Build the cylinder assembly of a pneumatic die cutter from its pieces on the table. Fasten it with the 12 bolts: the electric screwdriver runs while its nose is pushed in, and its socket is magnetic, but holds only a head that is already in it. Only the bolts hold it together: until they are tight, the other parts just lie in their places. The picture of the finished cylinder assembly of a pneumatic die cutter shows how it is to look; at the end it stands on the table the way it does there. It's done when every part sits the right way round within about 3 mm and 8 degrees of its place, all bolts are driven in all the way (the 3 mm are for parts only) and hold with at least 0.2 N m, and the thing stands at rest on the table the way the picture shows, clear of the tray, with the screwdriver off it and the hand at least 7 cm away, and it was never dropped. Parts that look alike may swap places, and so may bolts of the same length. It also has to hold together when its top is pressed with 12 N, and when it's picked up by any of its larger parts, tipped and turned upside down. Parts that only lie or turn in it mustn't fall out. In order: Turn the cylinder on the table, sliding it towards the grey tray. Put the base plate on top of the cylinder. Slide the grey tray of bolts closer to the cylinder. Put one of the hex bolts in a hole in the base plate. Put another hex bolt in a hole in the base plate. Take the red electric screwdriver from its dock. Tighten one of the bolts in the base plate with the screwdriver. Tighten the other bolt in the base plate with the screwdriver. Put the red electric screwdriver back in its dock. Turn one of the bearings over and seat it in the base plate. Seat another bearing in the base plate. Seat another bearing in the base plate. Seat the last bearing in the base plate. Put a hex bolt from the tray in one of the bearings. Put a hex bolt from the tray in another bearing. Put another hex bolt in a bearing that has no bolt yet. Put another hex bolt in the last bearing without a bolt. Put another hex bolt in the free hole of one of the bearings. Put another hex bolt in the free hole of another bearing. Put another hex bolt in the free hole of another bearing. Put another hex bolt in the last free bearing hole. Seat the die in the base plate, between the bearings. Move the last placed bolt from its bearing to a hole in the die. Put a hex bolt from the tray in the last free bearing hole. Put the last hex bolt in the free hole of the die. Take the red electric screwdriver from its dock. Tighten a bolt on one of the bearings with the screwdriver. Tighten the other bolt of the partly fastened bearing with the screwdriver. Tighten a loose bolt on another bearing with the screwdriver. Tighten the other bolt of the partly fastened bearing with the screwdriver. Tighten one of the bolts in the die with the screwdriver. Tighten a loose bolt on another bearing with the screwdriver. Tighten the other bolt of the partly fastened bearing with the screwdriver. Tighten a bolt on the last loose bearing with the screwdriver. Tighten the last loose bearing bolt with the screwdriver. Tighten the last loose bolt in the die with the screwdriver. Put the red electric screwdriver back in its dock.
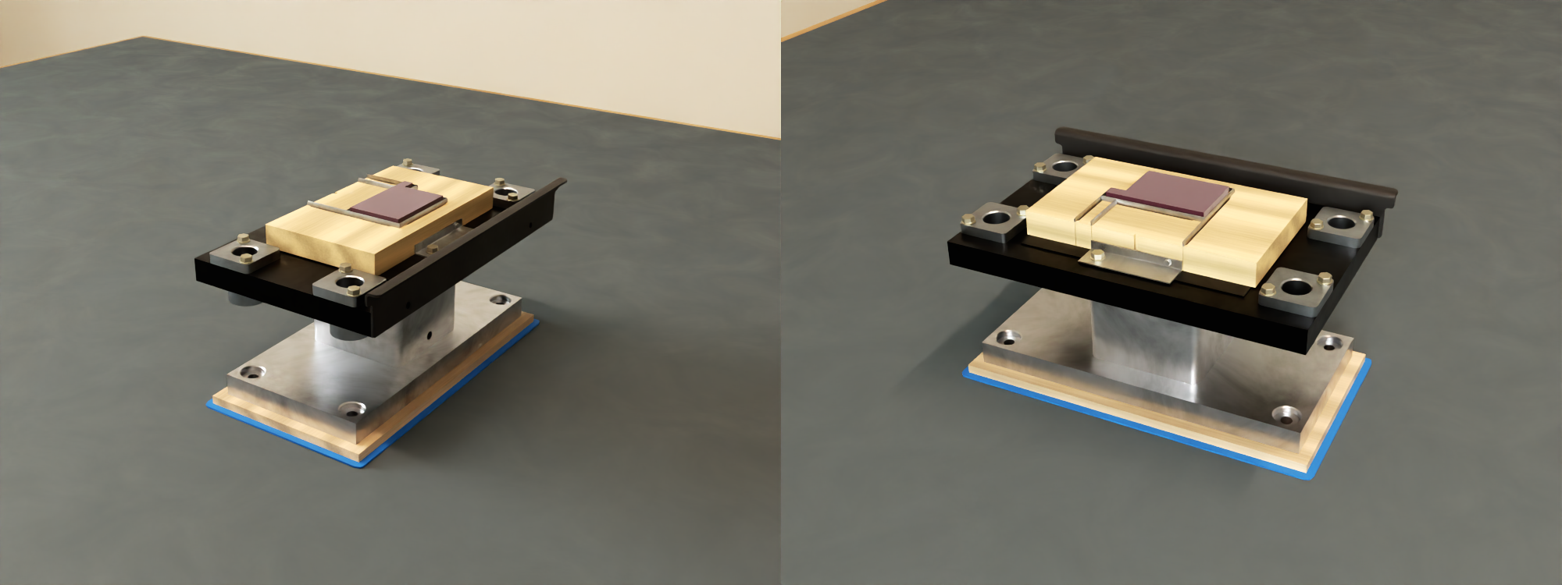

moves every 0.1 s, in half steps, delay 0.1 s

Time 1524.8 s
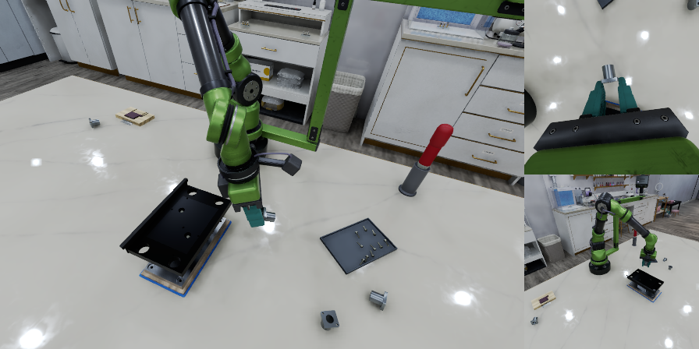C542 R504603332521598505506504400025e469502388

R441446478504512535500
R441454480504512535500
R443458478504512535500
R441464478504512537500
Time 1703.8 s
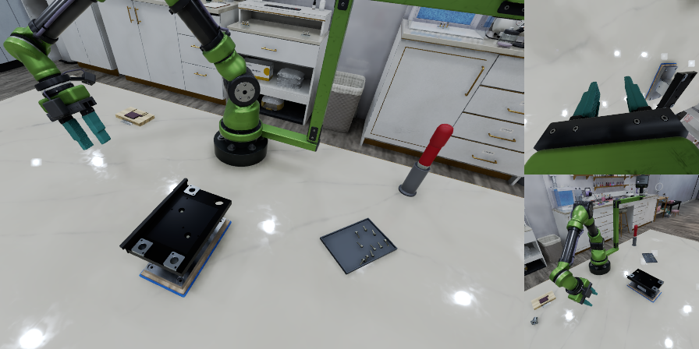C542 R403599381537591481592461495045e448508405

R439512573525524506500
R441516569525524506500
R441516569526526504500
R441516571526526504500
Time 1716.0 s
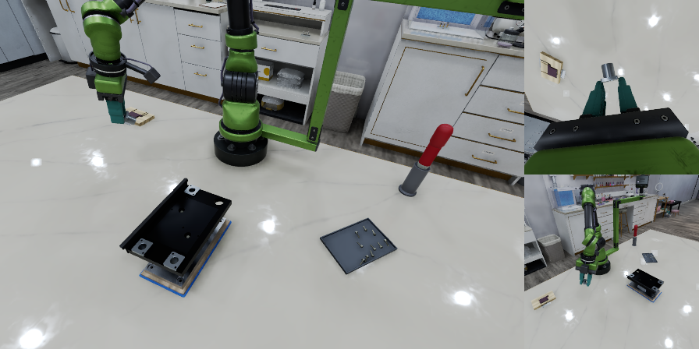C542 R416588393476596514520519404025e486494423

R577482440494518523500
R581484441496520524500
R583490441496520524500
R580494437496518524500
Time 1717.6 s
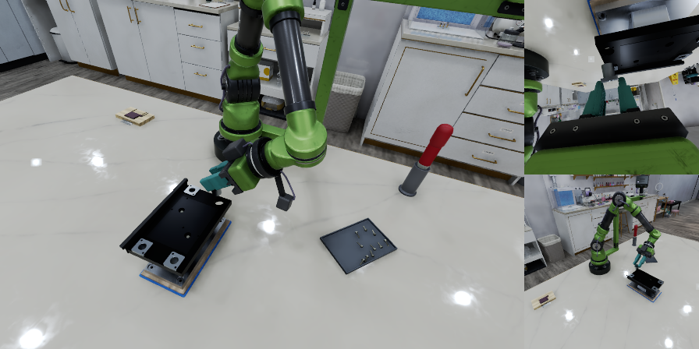C542 R480592343428563529463500407025e503503381

R502510498500500500500
R500504500
hold
hold
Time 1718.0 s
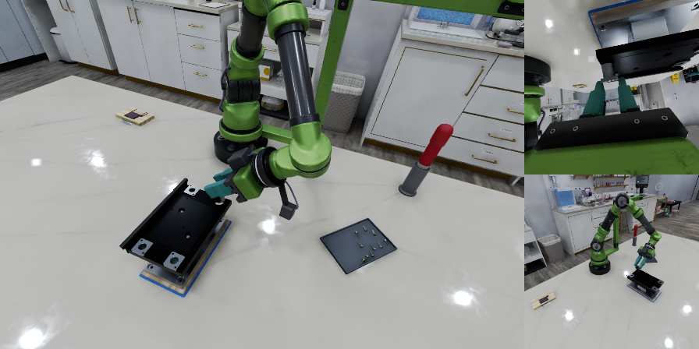C542 R481595343428563529463500407025e504505379

hold
R500500498
hold
R500500500
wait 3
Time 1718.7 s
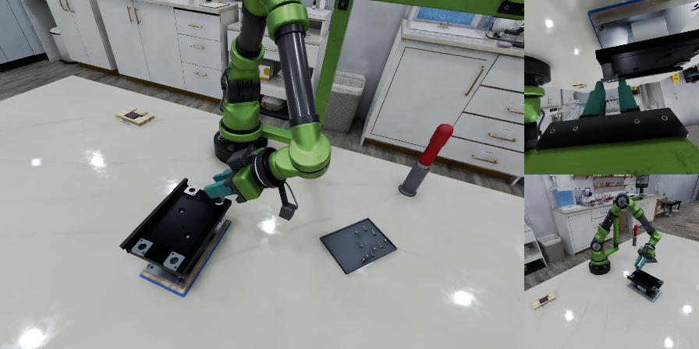C542 R481595343428563529463500407025e504505379

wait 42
R500502500499502504500
R500502500499502508500
R500502500
R498502500497500504500
R498504500500500502500
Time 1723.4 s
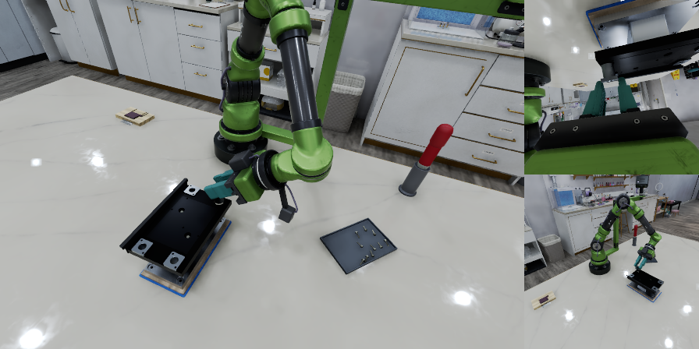C542 R481595343426560529462498407025e505505377

R500502500502500502500
R502500498503500507500
R502498498504500511500
R502498500506500513500
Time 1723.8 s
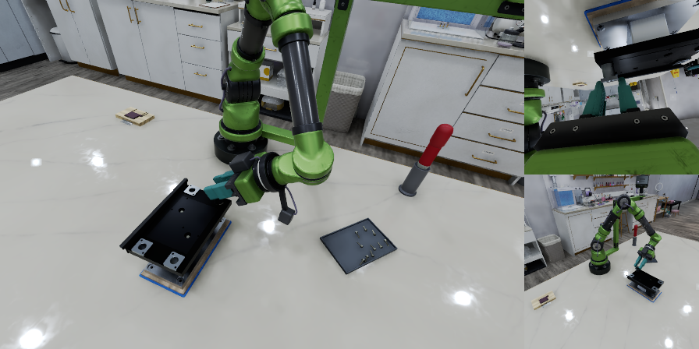C542 R481596342424558529462497407025e506506376

R504500499506500513500
R504502499504500513500
R504502499502500511500
R504504501
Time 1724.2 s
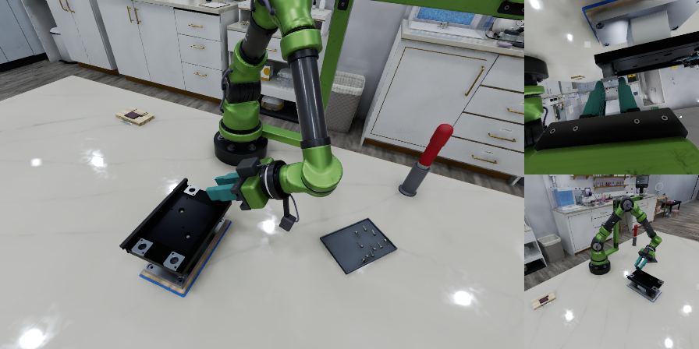C542 R482596342419550531462498407025e509510373

R502508500
R502510500
R502510500
R502510500
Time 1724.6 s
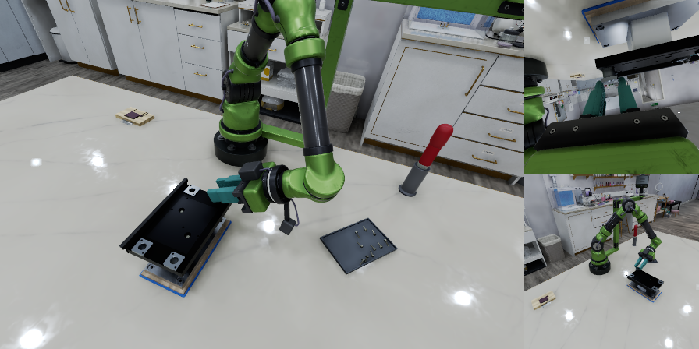C542 R482597342418547532463497407025e511511371

R502510500
R502512500
R500500500500500500500
R500500500500500498500
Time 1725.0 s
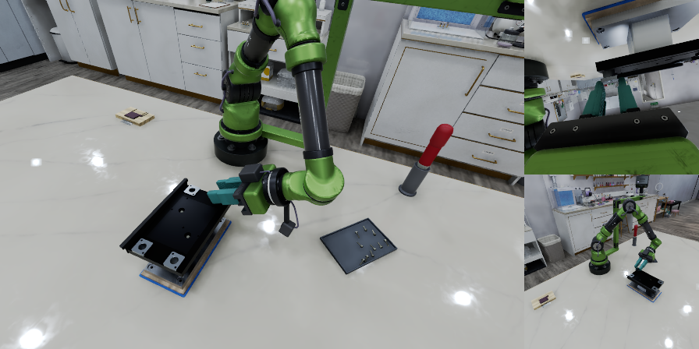C542 R482598342417546532462497407025e511512370

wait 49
R502500500
R502498500
R502498500500498500500
hold
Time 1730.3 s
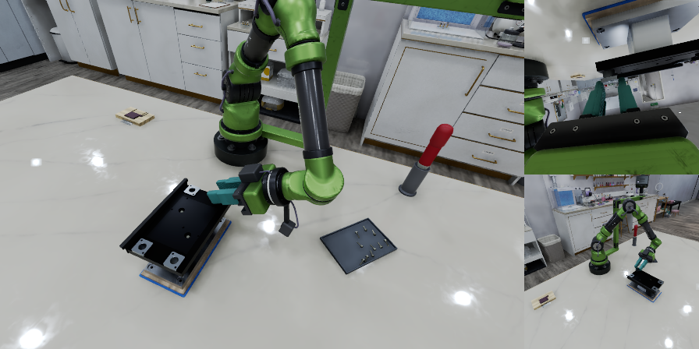C542 R482598342417547532462497407025e511512371

hold
R500502500
R500506500
R500508500
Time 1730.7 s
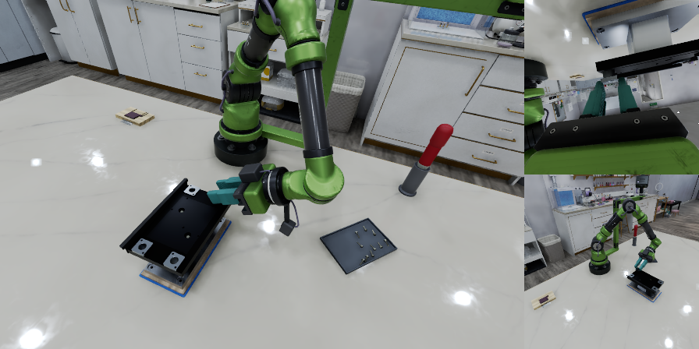C542 R482598342417546531463497407025e511512371

R500512500
R500500500
hold
hold
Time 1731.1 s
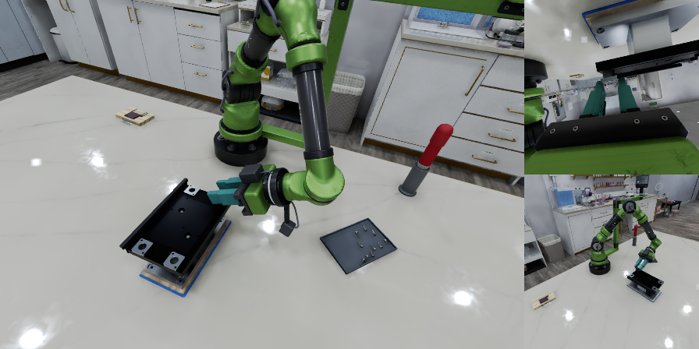C542 R482598342417546531463497407025e511512370

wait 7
R500502500
R500502498
hold
R502502498
R502502500
hold
R502502502
hold
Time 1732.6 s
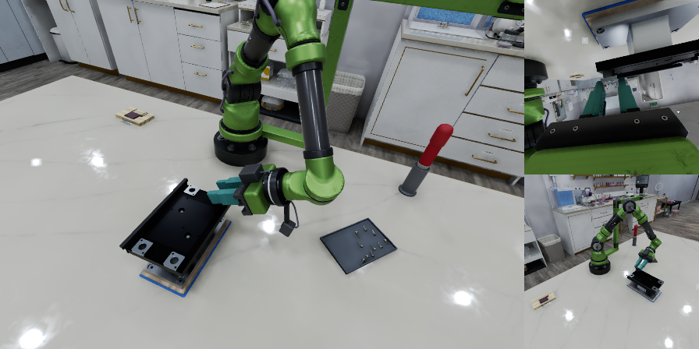C542 R482598342417546531463497407025e511512371

R500504502
R498502502
hold
R498502500
hold
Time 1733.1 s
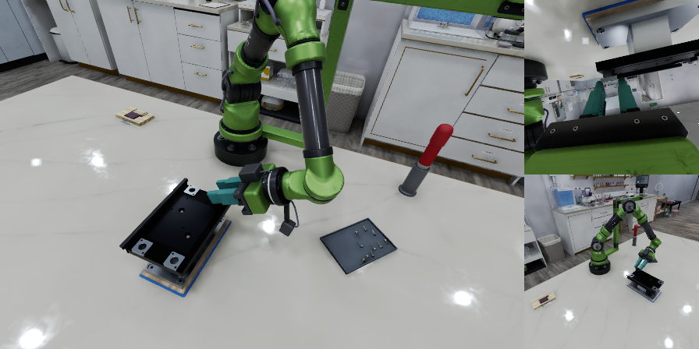C542 R482598342417547531463497407025e511512371

R500504500
R500502500
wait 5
Re523502508
hold
